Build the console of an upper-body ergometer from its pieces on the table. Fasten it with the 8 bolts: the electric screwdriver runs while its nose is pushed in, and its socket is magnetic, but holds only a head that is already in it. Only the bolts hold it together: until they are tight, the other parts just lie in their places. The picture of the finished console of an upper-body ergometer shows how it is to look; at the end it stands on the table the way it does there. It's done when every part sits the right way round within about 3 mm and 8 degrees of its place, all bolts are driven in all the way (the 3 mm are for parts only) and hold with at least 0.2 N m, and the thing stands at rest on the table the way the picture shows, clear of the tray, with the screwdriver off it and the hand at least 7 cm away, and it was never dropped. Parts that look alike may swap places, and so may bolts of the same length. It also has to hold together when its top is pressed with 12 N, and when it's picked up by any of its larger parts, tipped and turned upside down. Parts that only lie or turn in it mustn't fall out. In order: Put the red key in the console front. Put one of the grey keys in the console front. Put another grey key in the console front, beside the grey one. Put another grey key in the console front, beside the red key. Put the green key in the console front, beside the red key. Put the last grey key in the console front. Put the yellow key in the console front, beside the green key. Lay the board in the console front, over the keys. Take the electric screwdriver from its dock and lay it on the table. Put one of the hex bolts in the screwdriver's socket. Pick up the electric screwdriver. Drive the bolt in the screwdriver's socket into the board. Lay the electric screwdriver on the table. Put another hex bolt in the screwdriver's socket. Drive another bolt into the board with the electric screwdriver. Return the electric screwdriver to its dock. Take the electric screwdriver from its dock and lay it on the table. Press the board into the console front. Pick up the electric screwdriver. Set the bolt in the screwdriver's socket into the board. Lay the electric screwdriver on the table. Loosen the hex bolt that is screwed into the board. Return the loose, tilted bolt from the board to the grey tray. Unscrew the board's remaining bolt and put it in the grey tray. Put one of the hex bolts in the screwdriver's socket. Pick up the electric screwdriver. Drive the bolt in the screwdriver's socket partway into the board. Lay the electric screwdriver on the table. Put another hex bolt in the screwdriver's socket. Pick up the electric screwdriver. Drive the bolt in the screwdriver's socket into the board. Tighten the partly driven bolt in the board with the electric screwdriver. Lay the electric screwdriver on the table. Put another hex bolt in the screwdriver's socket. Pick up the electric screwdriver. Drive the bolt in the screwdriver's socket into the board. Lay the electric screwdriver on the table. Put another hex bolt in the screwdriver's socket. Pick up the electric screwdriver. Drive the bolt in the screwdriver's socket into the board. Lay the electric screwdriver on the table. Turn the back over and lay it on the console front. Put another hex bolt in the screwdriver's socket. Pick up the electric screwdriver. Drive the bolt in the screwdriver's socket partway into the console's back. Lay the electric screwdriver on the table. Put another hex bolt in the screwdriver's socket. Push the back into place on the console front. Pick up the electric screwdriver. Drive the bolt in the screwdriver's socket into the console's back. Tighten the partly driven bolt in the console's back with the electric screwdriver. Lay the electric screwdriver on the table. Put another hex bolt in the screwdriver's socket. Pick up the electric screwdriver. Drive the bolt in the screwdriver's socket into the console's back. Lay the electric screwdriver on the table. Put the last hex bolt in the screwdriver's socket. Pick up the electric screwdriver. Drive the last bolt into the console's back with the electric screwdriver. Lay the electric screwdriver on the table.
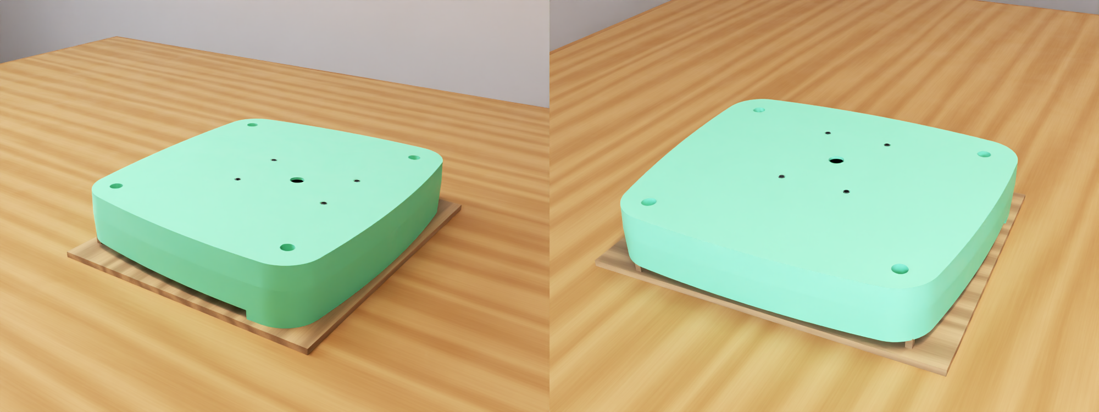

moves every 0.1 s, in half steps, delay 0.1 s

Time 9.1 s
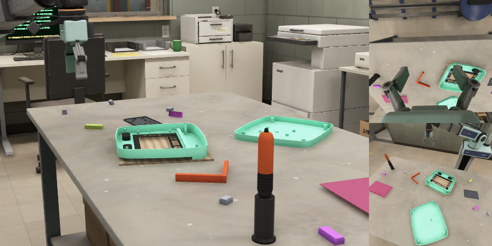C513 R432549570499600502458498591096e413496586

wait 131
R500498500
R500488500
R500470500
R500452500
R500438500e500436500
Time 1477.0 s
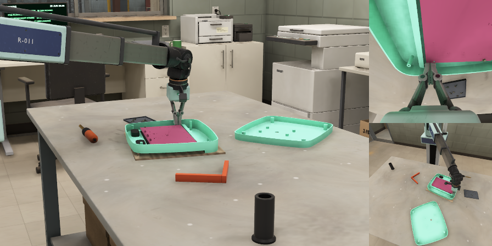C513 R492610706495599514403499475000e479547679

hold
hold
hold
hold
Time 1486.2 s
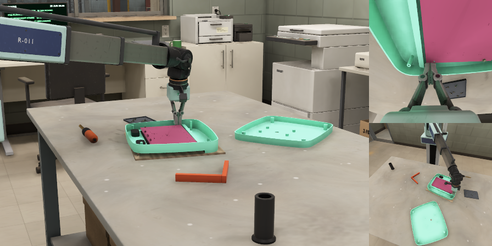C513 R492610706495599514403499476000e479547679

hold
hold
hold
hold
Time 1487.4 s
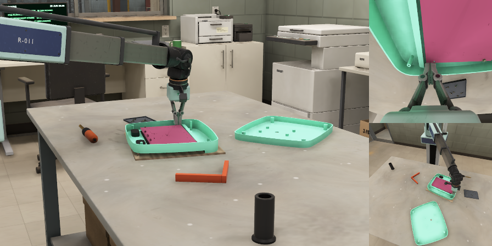C513 R492610706495599514403499476000e479547679

hold
hold
hold
hold
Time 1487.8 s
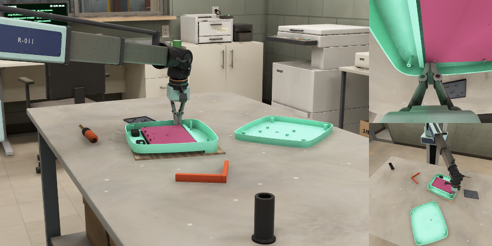C513 R492610706495599514403499476000e479547679

hold
hold
hold
hold
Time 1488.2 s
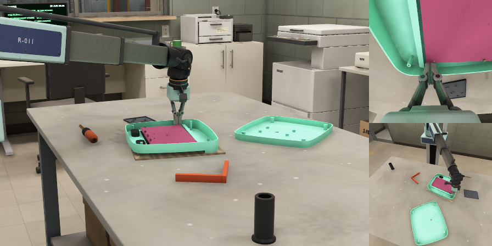C513 R492610706495599514403499476000e479547679

R499498498
R499494498
R499490498
R499488498
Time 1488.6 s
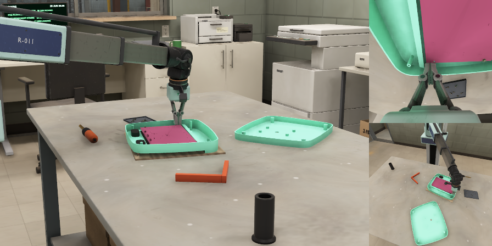C513 R492610706495599514403499476000e479547679

R499484498
R499486498
R499486498
R500490500
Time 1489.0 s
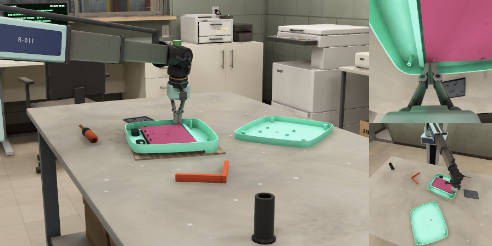C513 R492608706495599514403499476000e478546679

R500502500
hold
hold
hold
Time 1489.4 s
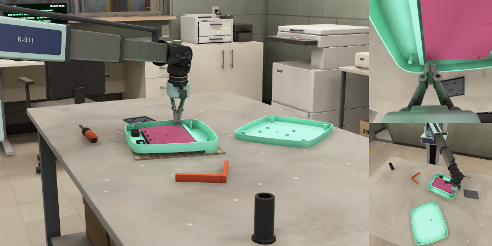C513 R492607706495599514403499475000e478545679

hold
hold
hold
hold
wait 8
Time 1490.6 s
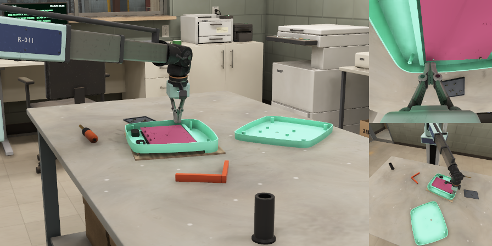C513 R492608706495599514403499475000e478545679

hold
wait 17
R500494500
R500480500
R498464490497500499500
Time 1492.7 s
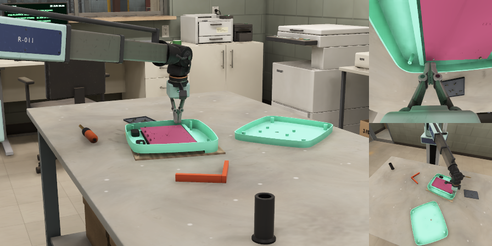C513 R492608706495599514403499475000e478545679

R494454468493500498500
R489448440486500497514
R484446410479502495507
R483444391474502495508
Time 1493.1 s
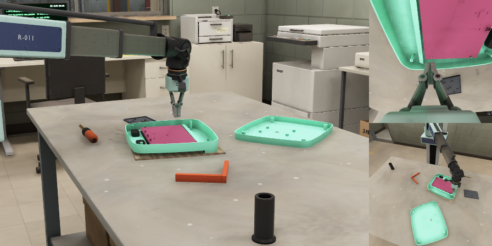C513 R491600701496599510403499475000e477539676

R482444382474502493500
R483446380472502494506
R483448384472502494500
R483452397474502495500
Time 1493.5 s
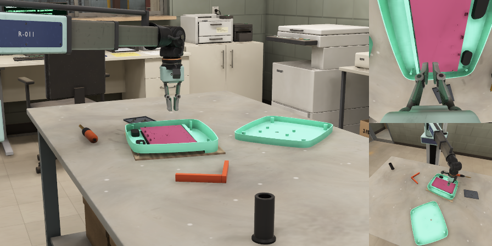C513 R489591681500600496403499477009e472530665

R488462419481500497500
R492476445486500497500
R495486472
R498494490
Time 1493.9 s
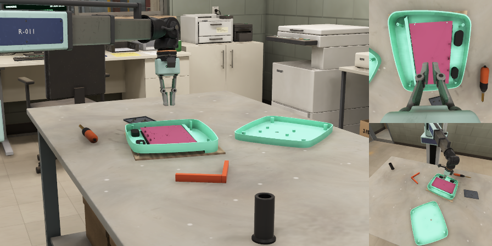C513 R486584666502599484403499477009e468524657

hold
hold
hold
hold
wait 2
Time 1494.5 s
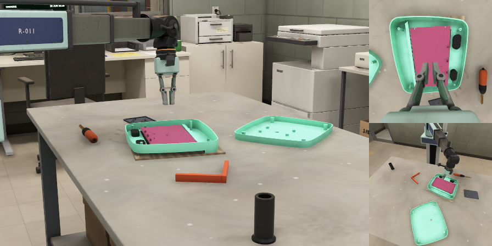C513 R486583664503598482403499477009e467524657

hold
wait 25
R500500500500500500503
R489504504
R470508512503498501509
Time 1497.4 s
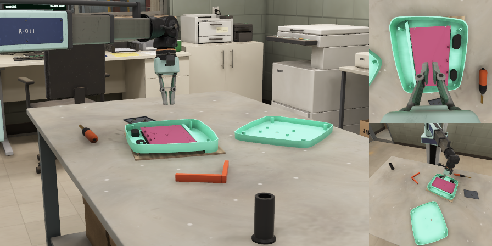C513 R486583664503598482403499477009e467524657

R440518523505496502500
R415528535507492502505
R396536541507492502500
R384540545508490503506
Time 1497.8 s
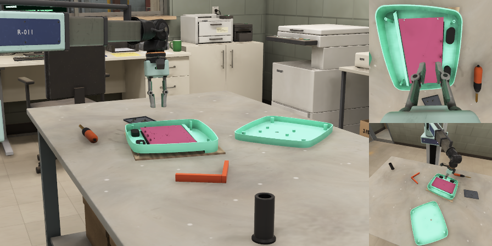C513 R476586669503599485403498474023e460526658

R380540545508490503500
R378540545508490503505
R378540545510490503500
R378542545510490505506
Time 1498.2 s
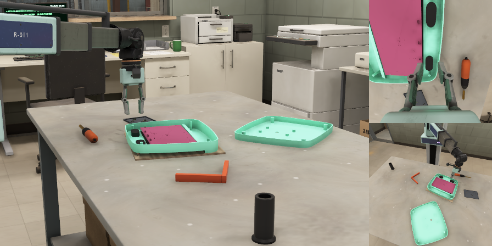C513 R458593676502599488405498469035e442531662

R382540544510490505500
R382540544508490503505
R383542546508490503500
R385540547508492503500
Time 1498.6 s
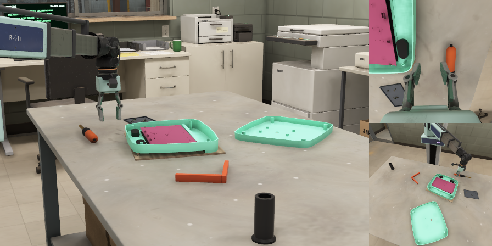C513 R434601684501600494407498463046e425537665

R403532542508492503500
R426522531
R455512517505496502500
R480506508503498501505
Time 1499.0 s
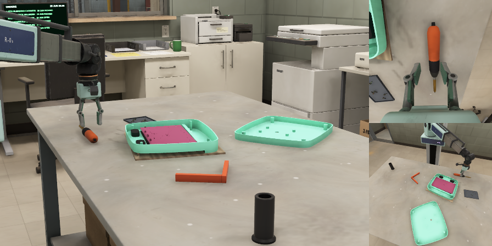C513 R418606691500600498409499459046e410542669

hold
R498500501
R500500500500500500497
hold
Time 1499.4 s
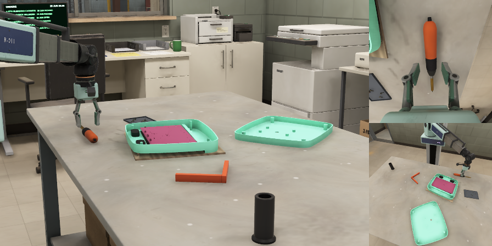C513 R416607692499600499409499458051e408543670

hold
hold
hold
hold
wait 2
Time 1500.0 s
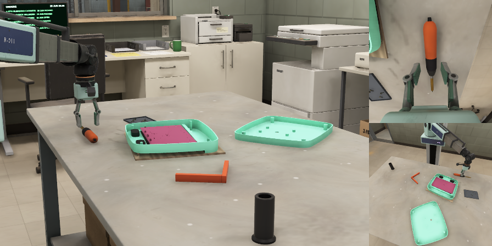C513 R417607692499600499409499459048e408543670

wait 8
R498510501
R496520500
R496534501
R496540501
R498538501
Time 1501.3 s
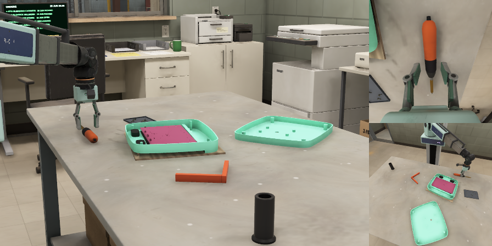C513 R416609692499600499409499459048e408545670

R500530500
R500520500
hold
hold
